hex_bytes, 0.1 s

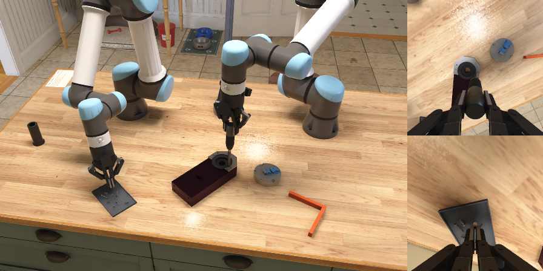R -336 975 936, 12 96 -25, 90 0 44, 2. L 85 791 1004, 0 100 0, 77 0 -63, 30. Camera 1025, -1 64 77, 100 1 0

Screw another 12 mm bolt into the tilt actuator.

800800800800800800FFF800800809800800800FFF
